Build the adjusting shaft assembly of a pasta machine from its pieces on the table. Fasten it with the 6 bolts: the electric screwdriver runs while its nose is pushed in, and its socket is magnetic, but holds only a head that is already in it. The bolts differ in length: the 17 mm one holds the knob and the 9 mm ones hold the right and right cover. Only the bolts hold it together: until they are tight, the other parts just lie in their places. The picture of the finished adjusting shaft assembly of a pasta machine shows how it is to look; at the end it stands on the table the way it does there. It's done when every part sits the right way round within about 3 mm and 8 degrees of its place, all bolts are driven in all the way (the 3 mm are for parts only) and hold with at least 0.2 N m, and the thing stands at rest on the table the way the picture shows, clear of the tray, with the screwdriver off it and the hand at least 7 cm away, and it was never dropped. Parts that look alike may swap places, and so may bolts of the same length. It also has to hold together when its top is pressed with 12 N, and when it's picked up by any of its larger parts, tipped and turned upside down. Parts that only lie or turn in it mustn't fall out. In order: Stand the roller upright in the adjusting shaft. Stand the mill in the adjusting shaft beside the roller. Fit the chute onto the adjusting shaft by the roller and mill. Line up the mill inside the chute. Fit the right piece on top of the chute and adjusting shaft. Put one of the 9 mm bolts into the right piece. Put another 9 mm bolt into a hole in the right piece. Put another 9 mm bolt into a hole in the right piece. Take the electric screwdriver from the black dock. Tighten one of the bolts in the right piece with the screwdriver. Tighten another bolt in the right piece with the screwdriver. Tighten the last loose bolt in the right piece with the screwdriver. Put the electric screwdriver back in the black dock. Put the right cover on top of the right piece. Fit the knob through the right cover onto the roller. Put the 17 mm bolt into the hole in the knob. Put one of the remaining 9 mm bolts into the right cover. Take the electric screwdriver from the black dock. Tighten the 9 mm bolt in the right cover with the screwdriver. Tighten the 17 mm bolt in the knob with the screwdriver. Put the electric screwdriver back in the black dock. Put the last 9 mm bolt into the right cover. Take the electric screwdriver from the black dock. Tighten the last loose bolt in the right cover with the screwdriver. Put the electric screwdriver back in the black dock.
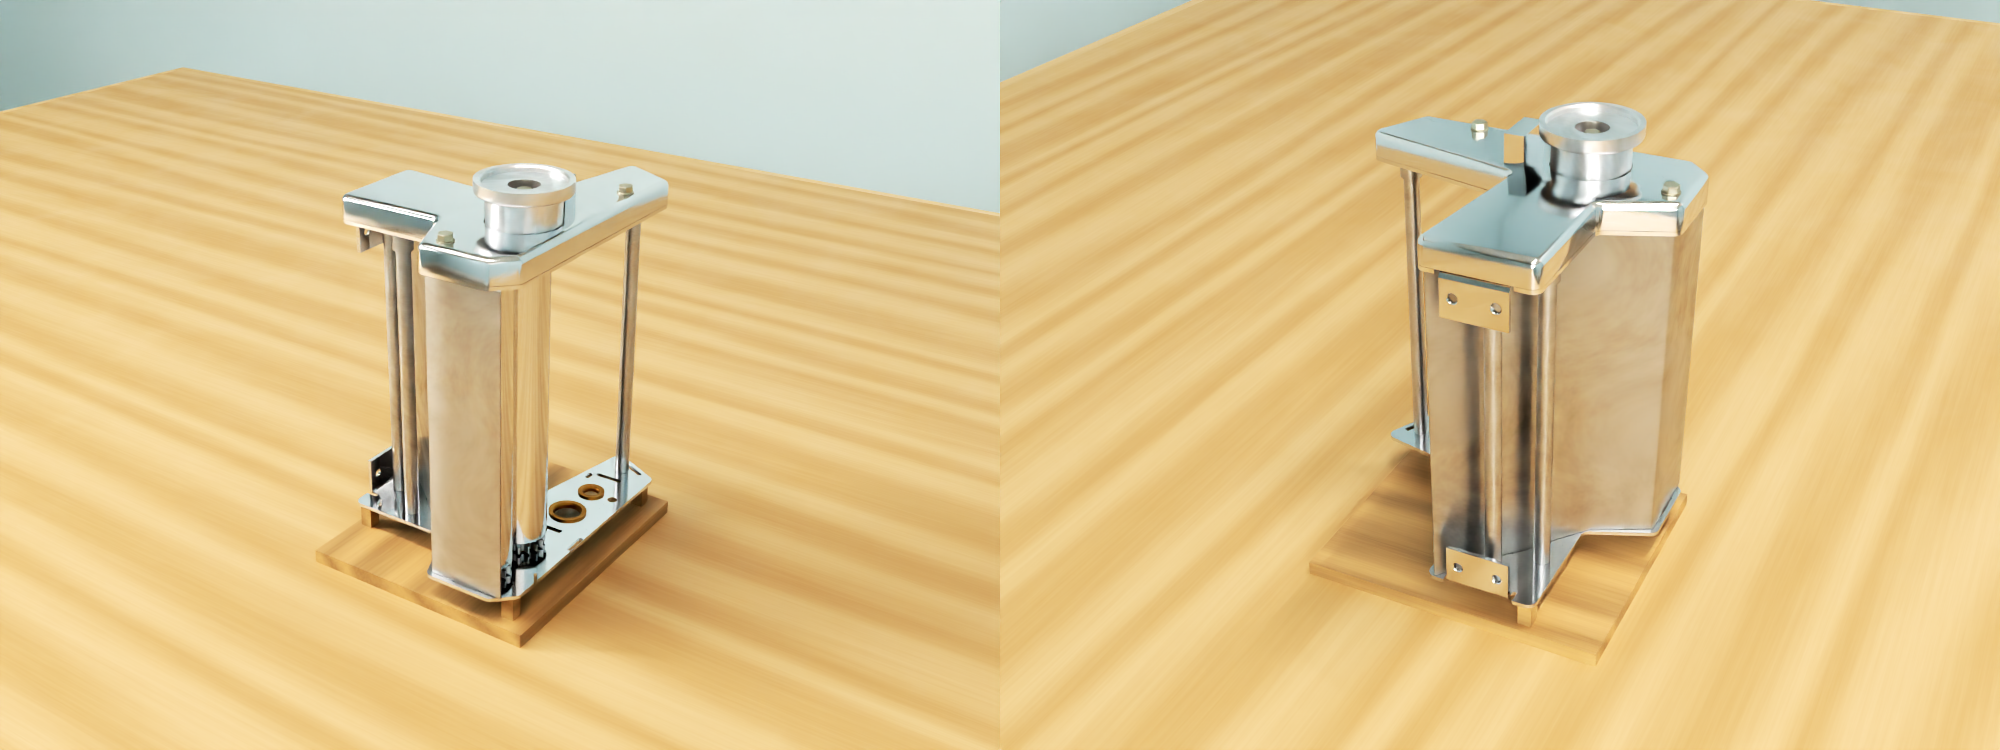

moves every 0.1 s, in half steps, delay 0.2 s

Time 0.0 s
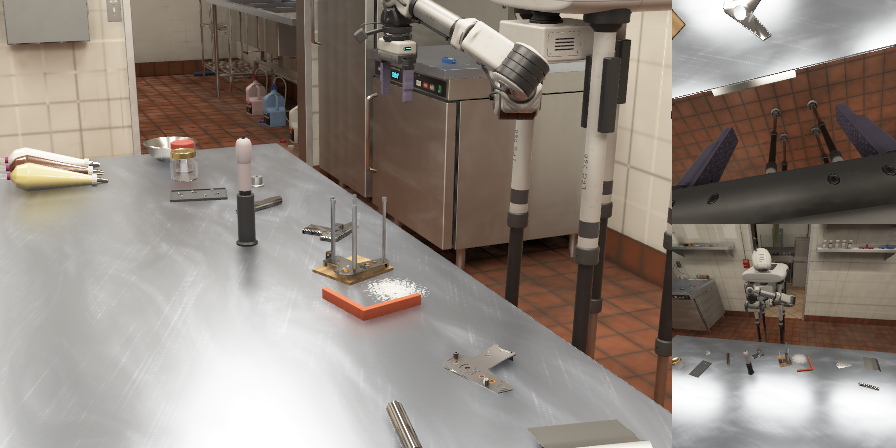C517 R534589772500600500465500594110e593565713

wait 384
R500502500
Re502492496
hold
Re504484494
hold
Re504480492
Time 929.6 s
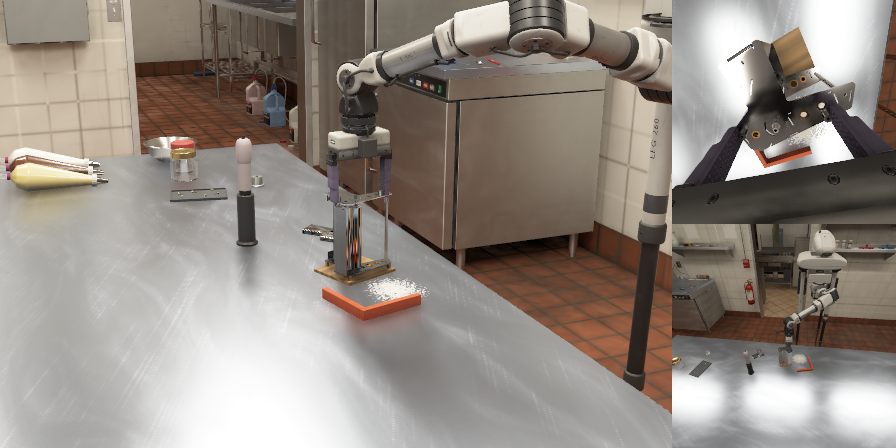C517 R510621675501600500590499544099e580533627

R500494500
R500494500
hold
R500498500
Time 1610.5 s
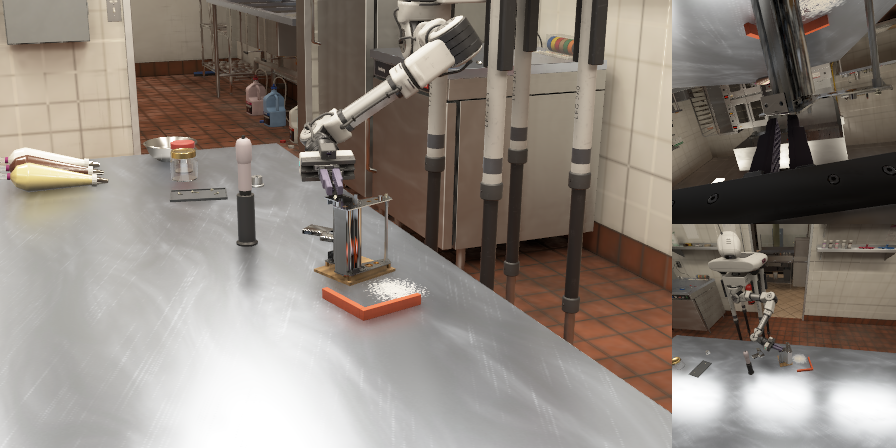C517 R498619684515524404599500516010e563553743

R451520586518504497505e448484500
R449524588520504497500e444484502
R447526590522504499503
R447524590524506499500
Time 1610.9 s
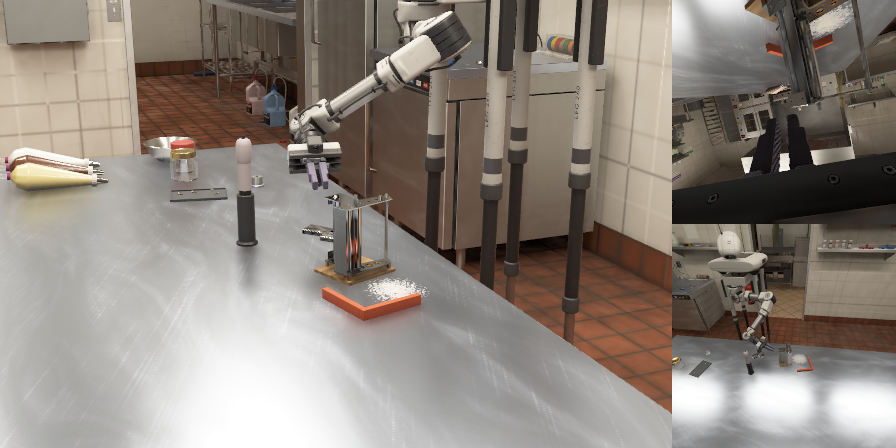C517 R489622700513533407599498513010e556551743

R449524590524506499500e454508502
R449524590526506499500
R447524590526508499503e454510506
R449524592528508499500
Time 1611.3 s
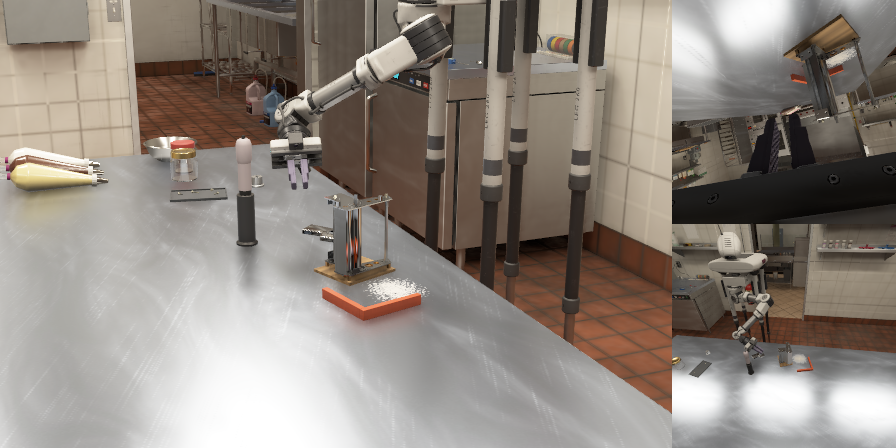C517 R478627719509548413600495508013e546553744

R447520592528508497504
R447520592530508497500
R449522592530508499500
R449524592530508499500
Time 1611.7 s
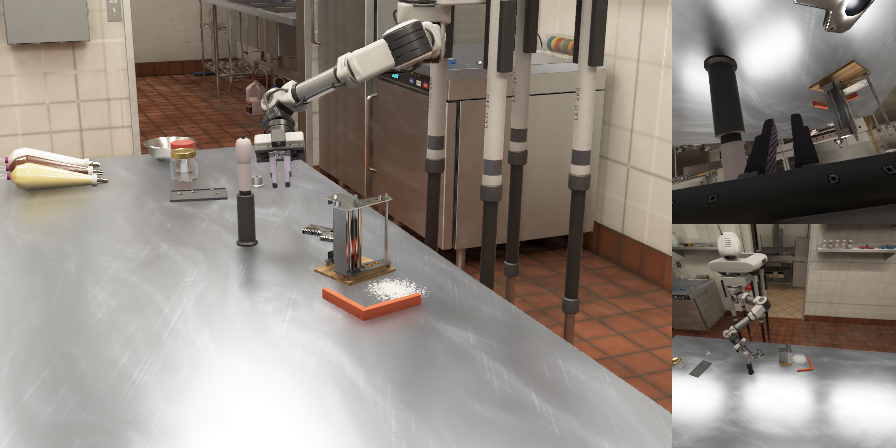C517 R467632739505565424600493501017e536556745

R449526594530508499503
R449524594530508499500
R449522592530508499500
R447522592530508499500
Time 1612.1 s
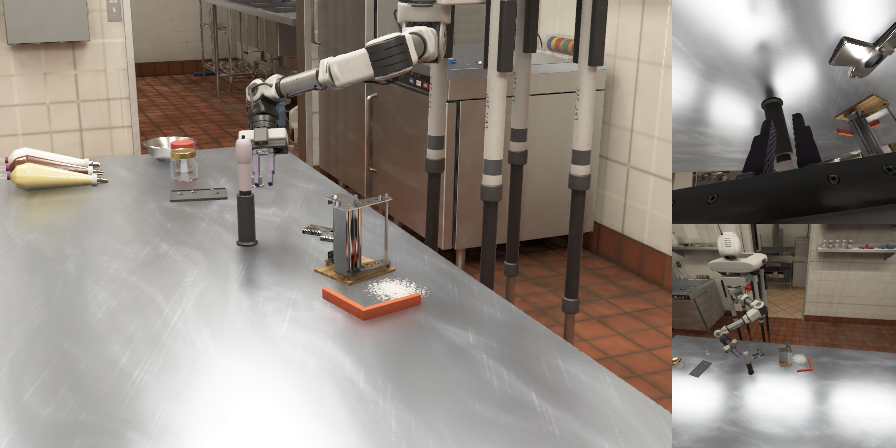C517 R456637759502580440600493494020e526563747

R447522592530508499500
R447520594528508499500
R449518596528506499503
R451518598528506499500
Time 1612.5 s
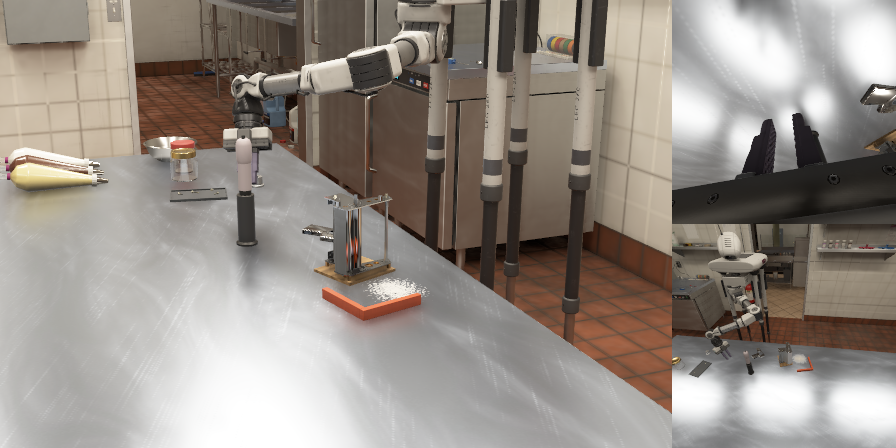C517 R444642779500591459599494486020e516570751

R449520598526508499504
R449520596524508499500
R449520596522506499500
R449518596520504499500
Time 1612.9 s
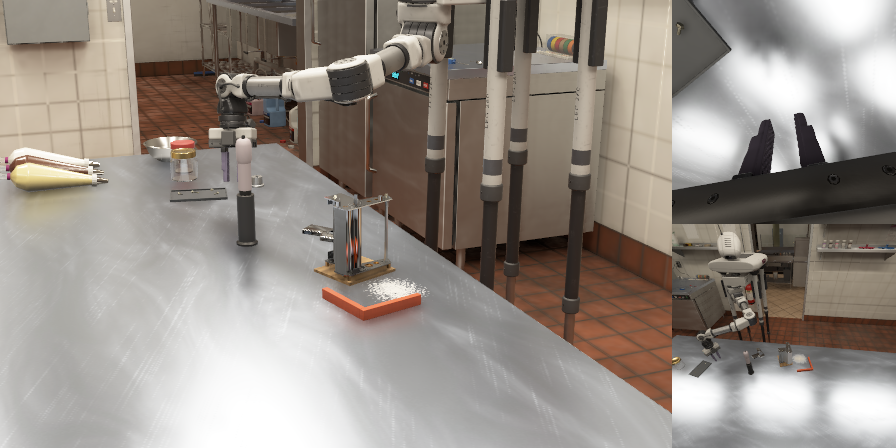C517 R433646800500598478598496480024e505578759

R449516594520504499500
R453518586518504499504
R458522575514504502500
R472526553508504502497
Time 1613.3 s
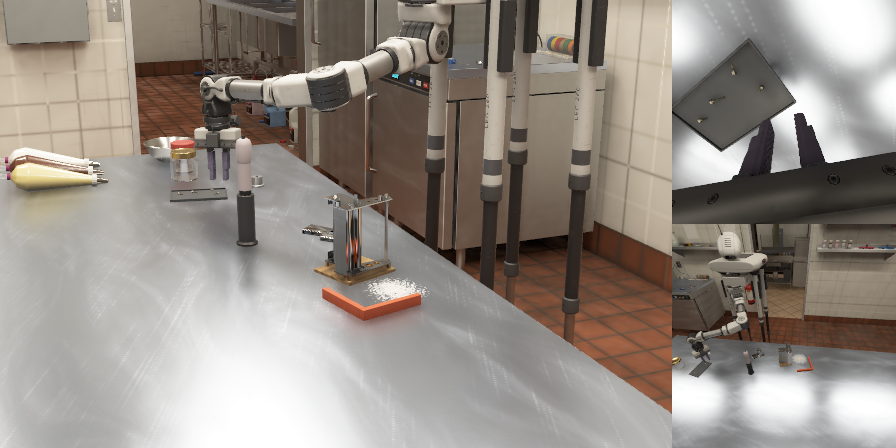C517 R422650821501600493597498476024e493583769

R483526529
R492518510
R498508504
hold
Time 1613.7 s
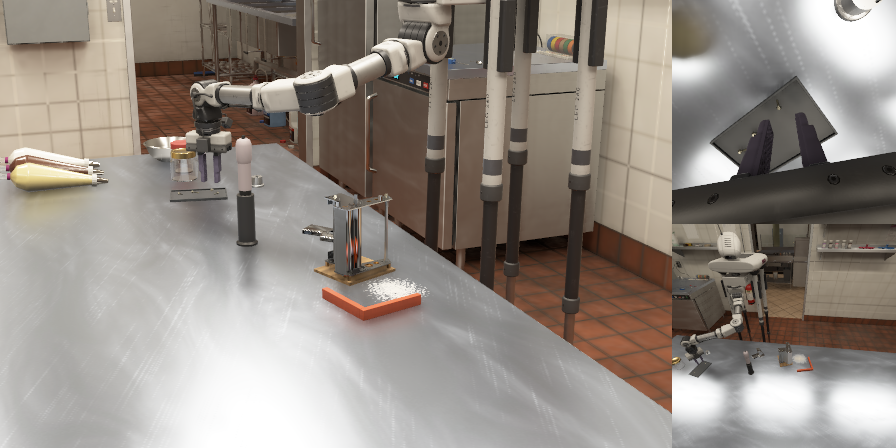C517 R415655833500600500596500474025e487587778

hold
hold
R500500500502500500500
hold
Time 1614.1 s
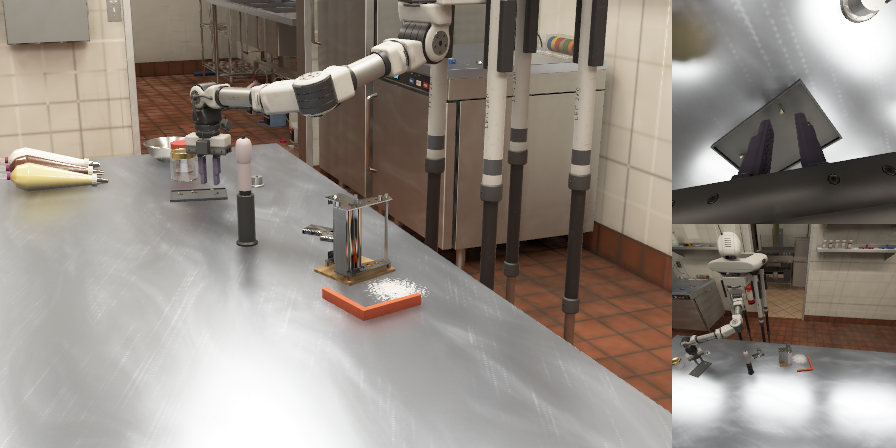C517 R415656833500600500596500474025e486587778

hold
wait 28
R500500498
R492500496500510500500
R482500497500524500500
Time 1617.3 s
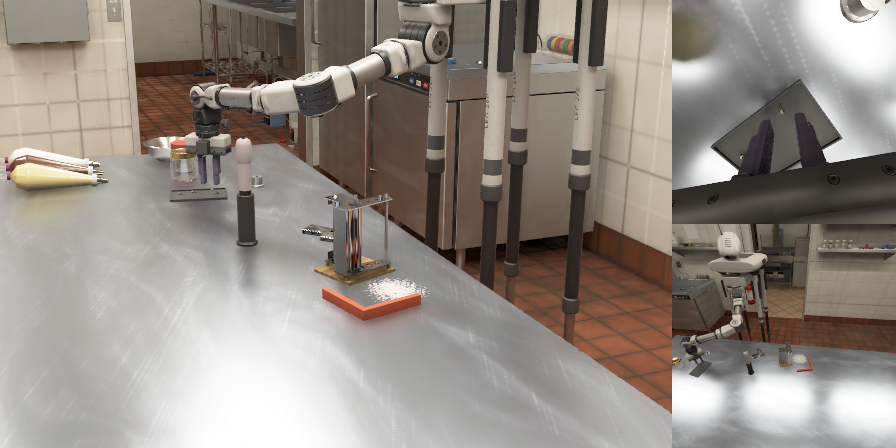C517 R415656833500600501596500474025e487588778

R476500495500538500500
R472498493500550500500
R472500493500560500500
R472500493500564502500
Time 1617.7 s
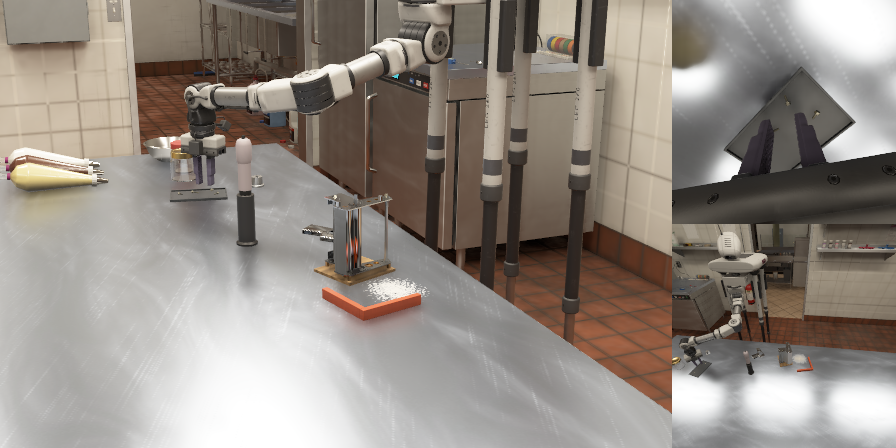C517 R411656832500600501589500454025e485586780

R472500493500564502500
R474498493500564502500
R474498495500566500500
R474496495500566500500
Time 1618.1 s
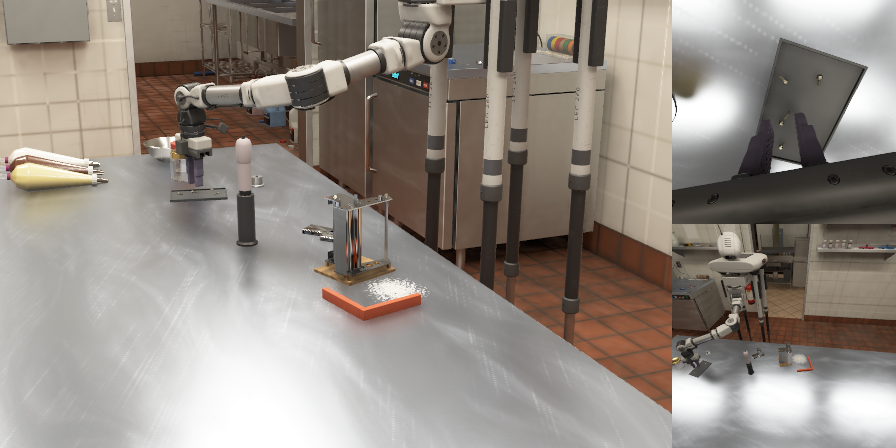C517 R405656830500600501558501419025e482584783

R474496493500564502500
R474498493500564502500
R472500493500560500500
R472500495500554500500
